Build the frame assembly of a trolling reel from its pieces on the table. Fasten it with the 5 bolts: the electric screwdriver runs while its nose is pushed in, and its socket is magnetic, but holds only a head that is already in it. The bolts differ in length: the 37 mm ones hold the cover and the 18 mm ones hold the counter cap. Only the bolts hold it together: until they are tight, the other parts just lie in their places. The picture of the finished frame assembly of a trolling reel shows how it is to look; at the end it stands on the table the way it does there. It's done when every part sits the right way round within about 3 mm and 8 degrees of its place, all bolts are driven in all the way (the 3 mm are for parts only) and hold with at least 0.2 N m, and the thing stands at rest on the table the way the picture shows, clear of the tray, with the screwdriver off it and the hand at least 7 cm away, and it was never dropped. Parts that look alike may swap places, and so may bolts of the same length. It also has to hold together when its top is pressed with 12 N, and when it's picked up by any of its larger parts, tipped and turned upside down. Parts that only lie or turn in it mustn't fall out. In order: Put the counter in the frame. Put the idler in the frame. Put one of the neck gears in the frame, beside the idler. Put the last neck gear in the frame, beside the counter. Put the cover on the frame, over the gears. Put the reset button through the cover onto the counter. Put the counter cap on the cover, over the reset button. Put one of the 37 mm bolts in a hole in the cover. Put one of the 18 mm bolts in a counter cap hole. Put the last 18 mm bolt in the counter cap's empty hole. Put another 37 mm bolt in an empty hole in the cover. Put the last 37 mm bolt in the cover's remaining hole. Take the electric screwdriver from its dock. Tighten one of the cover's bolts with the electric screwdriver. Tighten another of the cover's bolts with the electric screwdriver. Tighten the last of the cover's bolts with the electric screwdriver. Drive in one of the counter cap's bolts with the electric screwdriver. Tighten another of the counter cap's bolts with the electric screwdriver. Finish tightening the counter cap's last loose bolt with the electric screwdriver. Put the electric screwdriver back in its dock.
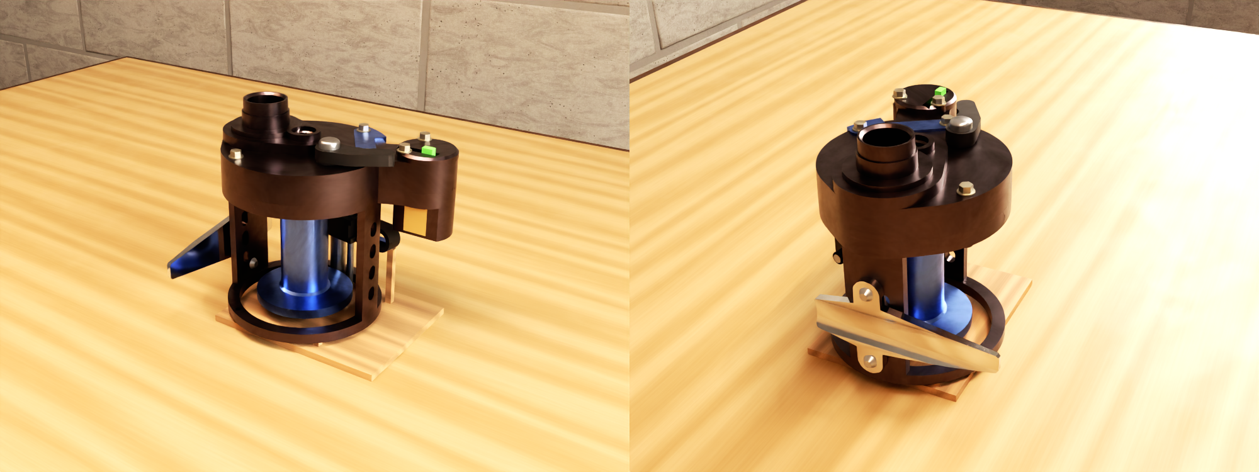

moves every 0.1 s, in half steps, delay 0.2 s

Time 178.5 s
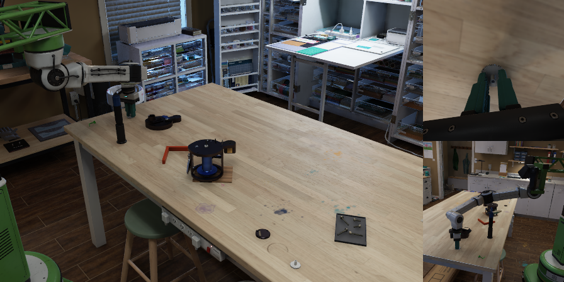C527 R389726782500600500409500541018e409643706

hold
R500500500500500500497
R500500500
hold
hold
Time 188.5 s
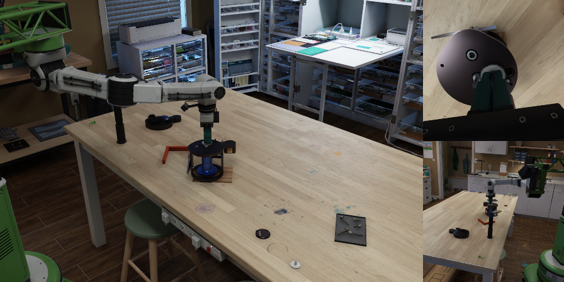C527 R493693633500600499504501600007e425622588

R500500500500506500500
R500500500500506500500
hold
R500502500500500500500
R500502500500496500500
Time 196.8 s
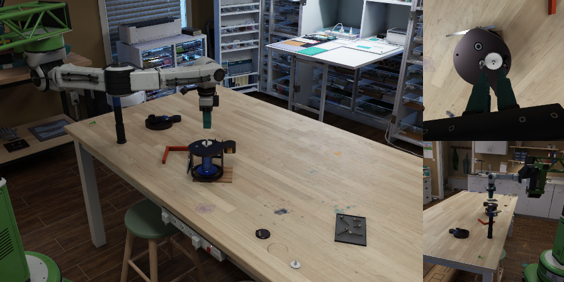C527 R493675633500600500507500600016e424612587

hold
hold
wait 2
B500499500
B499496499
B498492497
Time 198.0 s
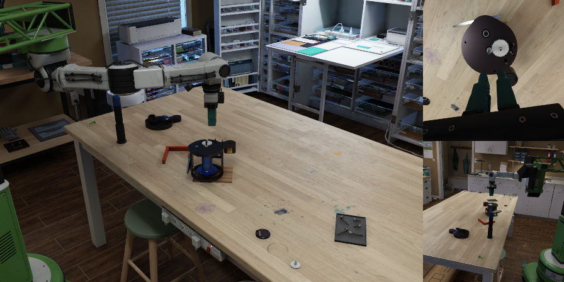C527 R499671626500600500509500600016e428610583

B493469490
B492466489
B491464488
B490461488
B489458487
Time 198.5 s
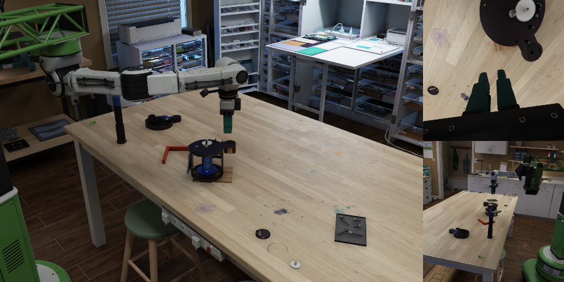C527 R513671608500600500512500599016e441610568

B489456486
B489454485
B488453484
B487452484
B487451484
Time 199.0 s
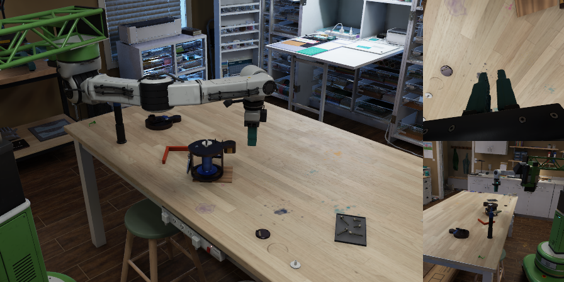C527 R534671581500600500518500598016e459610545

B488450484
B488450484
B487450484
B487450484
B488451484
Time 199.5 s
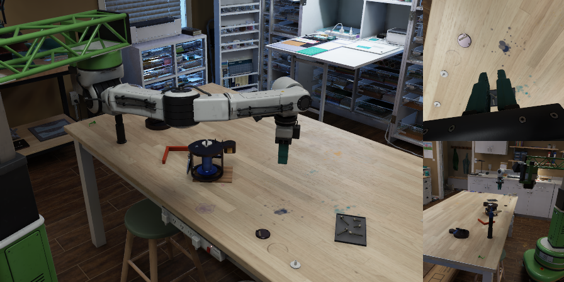C527 R555671548500600500524500597016e478610518

B489453485
B489455486
B489456486
B489458486
B490461487
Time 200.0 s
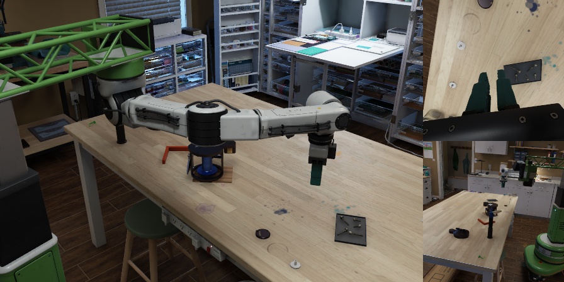C527 R574671516500600500529500596016e495610490

B491463488
B491466489
B492469490
B493473491
B494476492
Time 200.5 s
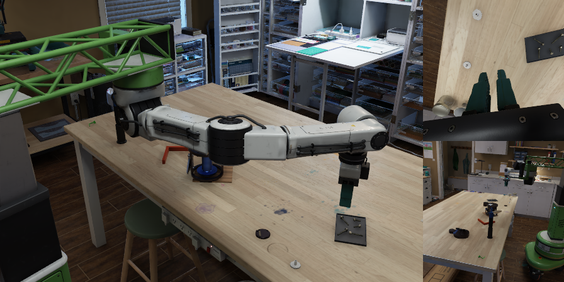C527 R587671490500600500534500594016e508610467

B495480494
B496484495
B497487496
B498491497
hold
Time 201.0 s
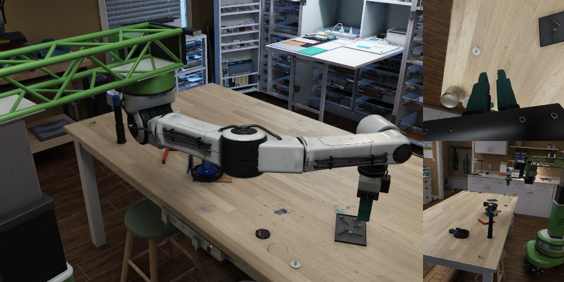C527 R594671475500600500536500593016e514610453

hold
hold
hold
hold
hold
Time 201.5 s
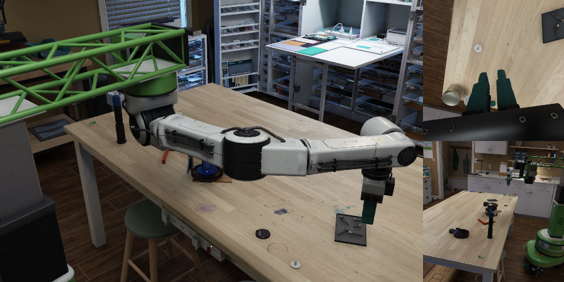C527 R595671473500600500537500593016e516610450

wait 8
R496502502500500500504
R489508506500498500500
R478518510500498500508
R468530516500496500500
R454544523500494500503
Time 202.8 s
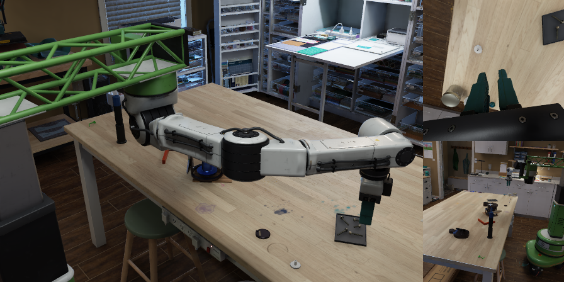C527 R593672474500600500536500593023e515610450

R440556533500492500500
R431564536500490500504
R427566538500490500500
R428566540500490500503
R428566540500490500500
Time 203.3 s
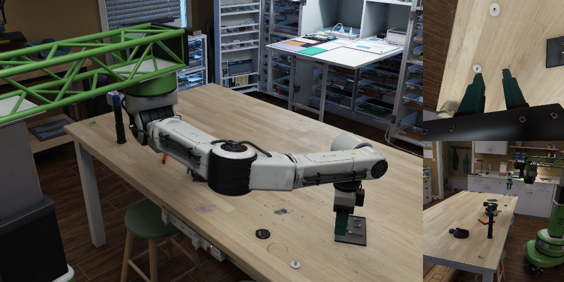C527 R579686482500600499529501596031e508615444

R432568538501490502500
R439566534501490502500
R449560528502492499500
R461552521502494499500
R473544513
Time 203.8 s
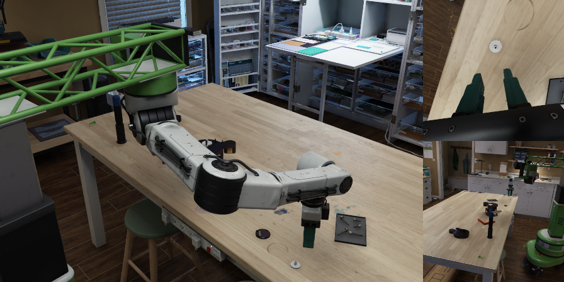C527 R562703491500600500521500598034e501622440

R486534508
R493522504
hold
hold
hold
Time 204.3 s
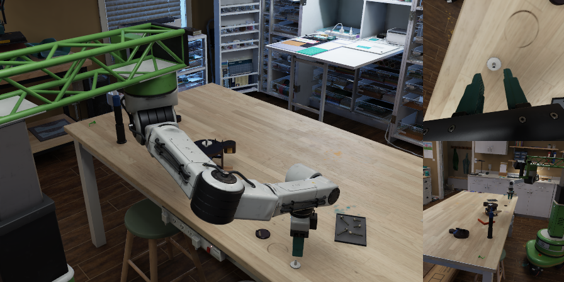C527 R557712494500600500519500598034e500628439

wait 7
R500502500500500500492
R502510499
R502520499
R504534500
R505544502498498501492
R504544503498498501492e507532508
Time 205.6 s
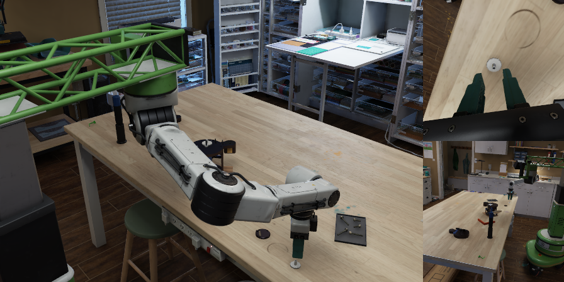C527 R557714494500600500519500598027e500629440

R501534502500500500500
R500522500
R502516499
R500510500
R498506501
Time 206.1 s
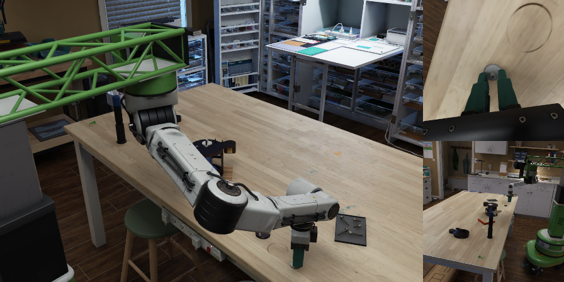C527 R558724494500600500519500598018e502636441

R498504501
R500504500
hold
R500502500500500500492
hold
hold
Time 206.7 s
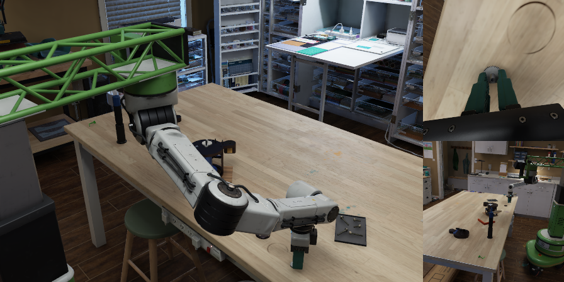C527 R558726494500600500519500598018e502637442

hold
hold
R499502498500500500496
R499502498500500500497
R499502498500500500497
hold
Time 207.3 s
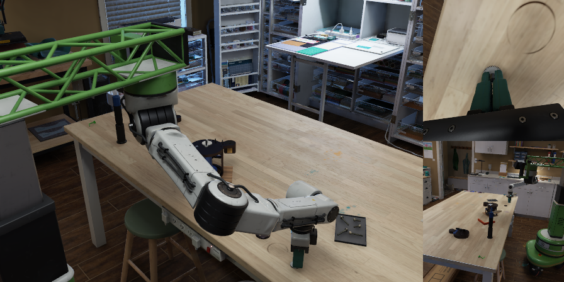C527 R558726494500600500519500598007e502637442

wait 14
R499496498
R498490501
R498478508500502500500
R495470516500504500500
R489464529500508500500
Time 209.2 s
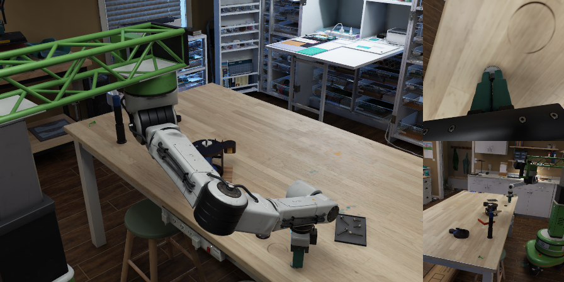C527 R558725494500600500519500598007e502636441

R483458544500510500500
R477458561500514500500
R472462577500518500500e533494518
R466464587500522500500
R462466592501524502500
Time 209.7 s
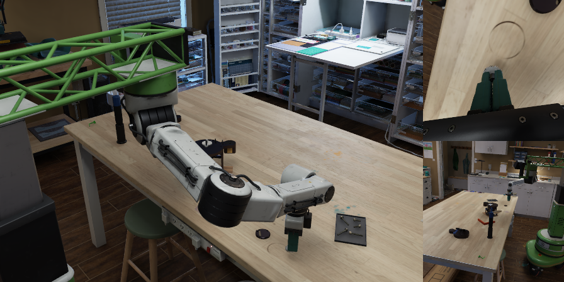C527 R554716503500600500526500596007e505631442

R462464592501524502500
R461466595500524500500e556504544
R461462595500524500500
R460462593500524500500
R462462592500522500500
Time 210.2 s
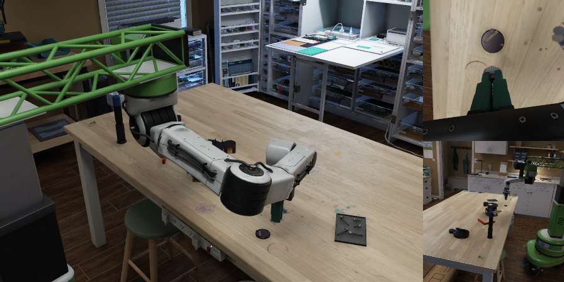C527 R545706527500600500546500589007e517631451

R464462593500522500500
R462464592501524502500e561504581
R462466592501524502500
R463466594500524500500
R463466594500524500500
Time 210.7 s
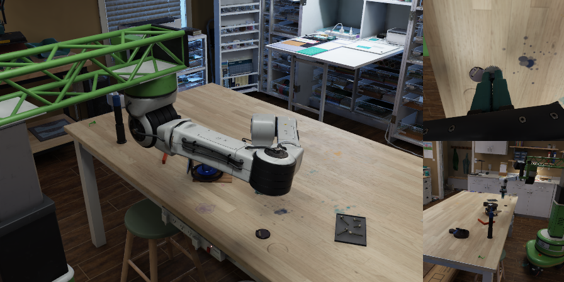C527 R535696551500600500563500577007e534630469

R463462591500524500500
R463462591502524499500
R462462592500522500500
R460466593500522500500e525492612
R460472593500524500500
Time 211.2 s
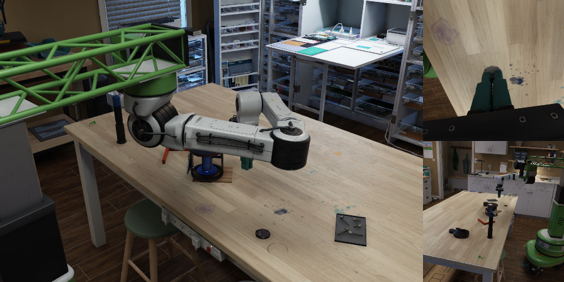C527 R525687575500600500578500562007e547628496

R462478592502524499500
R461484595503524501500
R460488597501524502500
R458494598500524500500
R457496599502524499500
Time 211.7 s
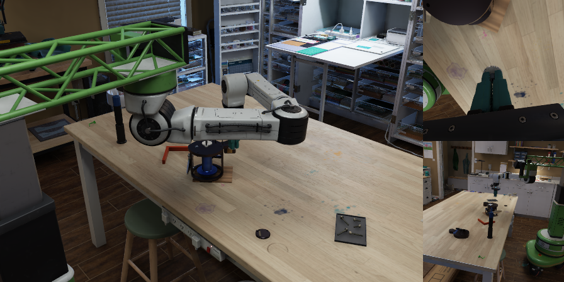C527 R515680600500600500590500544007e551625525

R458498594502524499500
R462498588500522500500
R469502572500518500500
R477504554502514499500
R484506534502510499500
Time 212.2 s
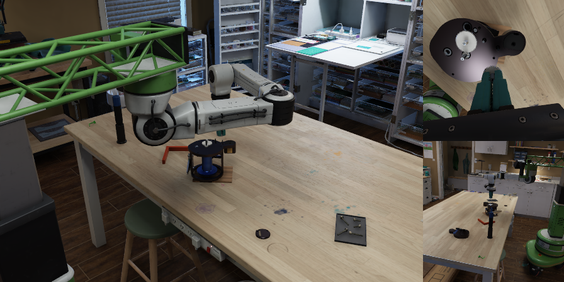C527 R505680624500600499597501524007e546624553

R488506520
R496506509
R499502503
hold
hold
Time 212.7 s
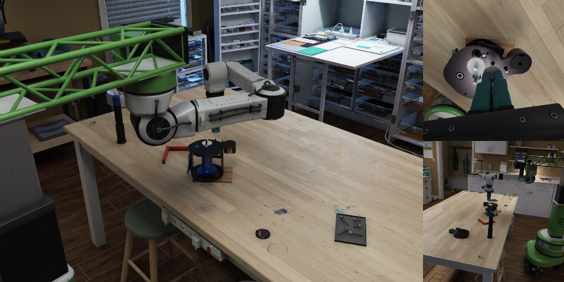C527 R501681633500600500599500516007e542624562

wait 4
R500500500500502500500
hold
hold
hold
R499500498500498500500
R499506498
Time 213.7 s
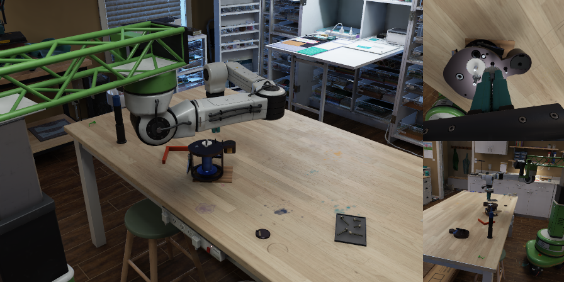C527 R501681633500600500599500516007e542624562

R500514500500496500500
R502524499500492500500
R502528499500490500500
R502524499500492500500
R500518500500494500500
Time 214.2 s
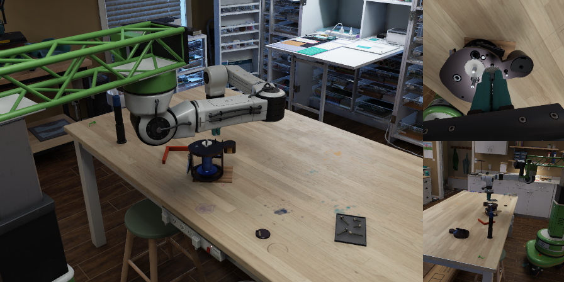C527 R501685633500600500598500520007e542626562

hold
hold
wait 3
R499502498
R499504498
R497508499
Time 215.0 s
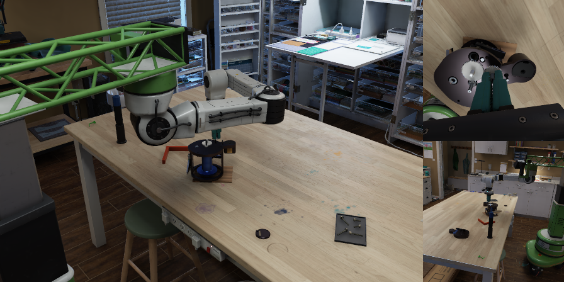C527 R501688633500600500597500524007e542628561

R498508501
R498508501
R500508500
R500510500
R502514499
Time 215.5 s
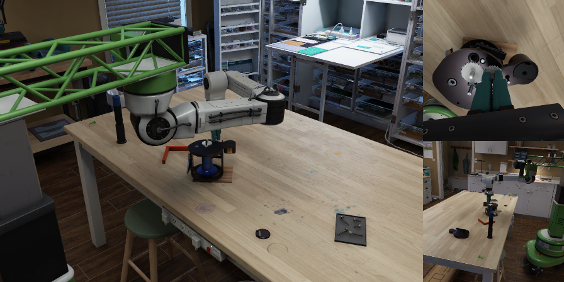C527 R501690633500600500597500524007e542629562

R502512499
R502506499
R500506500
R502506499
R502504499502498499500
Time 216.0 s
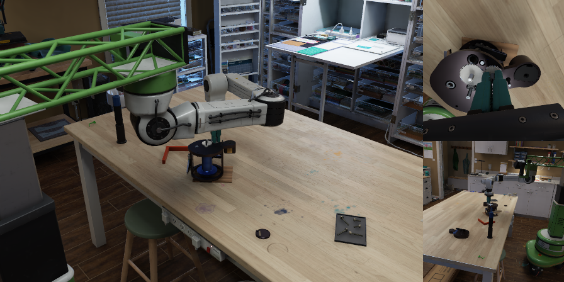C527 R501692633500600500597500524007e542630561

R502504499502496499500
R502502499500492500500
R502502499500490500500
R502500499499492498500
R502500499499502498500
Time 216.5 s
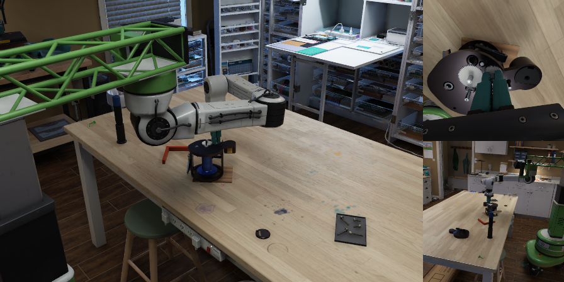C527 R501693633500600500596500527007e542631561

R502502499500512500500
R500502500500516500500
R500500500500516500500
R502502499500514500500
hold
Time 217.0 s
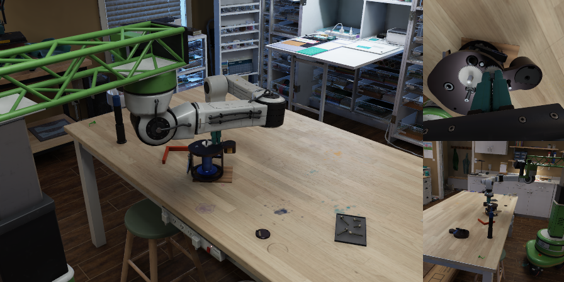C527 R501693633500600500597500523007e542631561

R502502499499498498500
R502502499499490498500
R502502499500490500500
R502502499500494500500
hold
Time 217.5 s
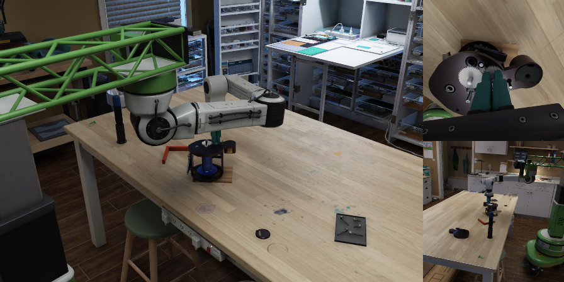C527 R501693633500600500598500520007e542631561

hold
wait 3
R500502500500498500509
hold
hold
hold
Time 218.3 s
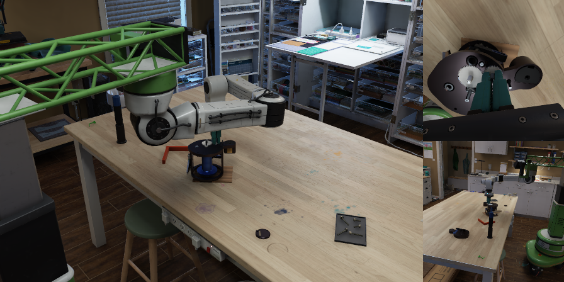C527 R501693633500600500597500524007e542631561

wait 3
R500498500
R500494500
R500482500
R500470500
R500458500
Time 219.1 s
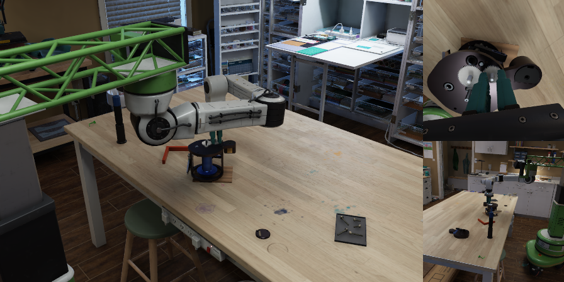C527 R501693633500600500597500524016e542630561

R500452500
R500452500
R500462500
R500478500
R500492500
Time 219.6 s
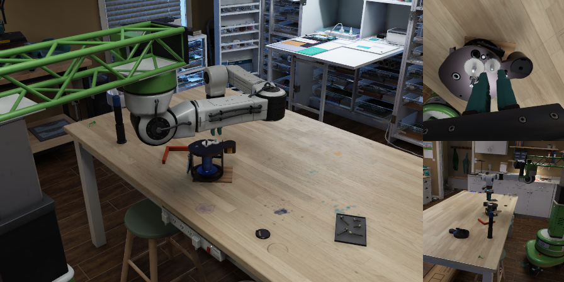C527 R501683633500600500597500524016e542625561

hold
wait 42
R500498500500500500504
R502498492500502500500
R505500484500506500500
R515500469500510500500
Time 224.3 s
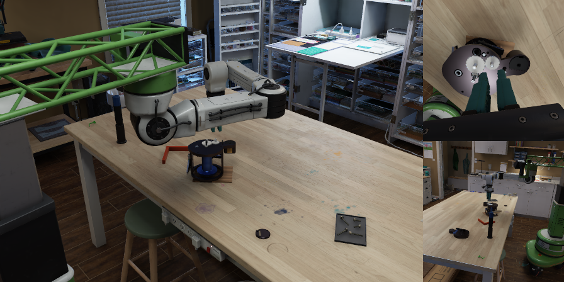C527 R501680633500600500597500524016e542623561

R522500453500516500500e520508453
R532500434500520500500
R539502417500524500500
R546500406500528500500
R551504401498530501500
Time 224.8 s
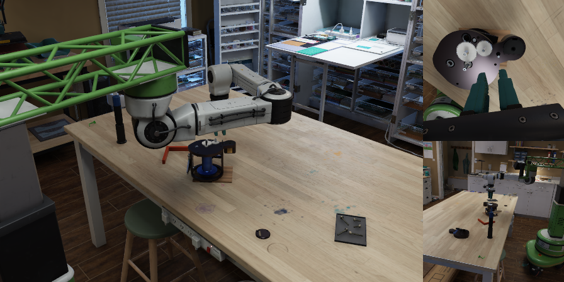C527 R505681623500600500599500513020e546624551

R552504403498532501504
R548506405500532500500e504510388
R547508403499530498500
R549510402497530499500
R549516402498530501500
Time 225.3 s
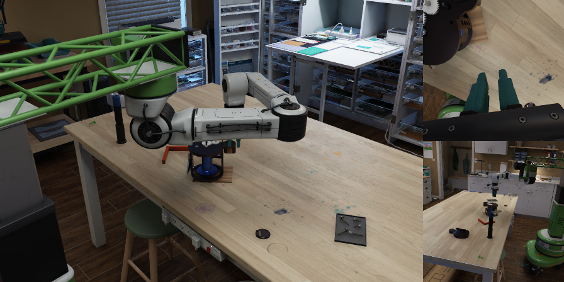C527 R518681599500600501599500486020e551625522

R549516402500530500500
R549518402500530500500
R549518402498530501500
R550518404498530501500e452514396
R550516404500530500503
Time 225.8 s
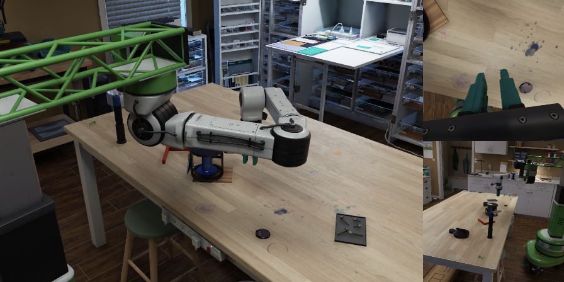C527 R531685573500600501592500460024e545627491

R550518404499530498500
R552520405499530498504
R552518403500530500500
R548520400500530500500
R547520403500530500500e441510439
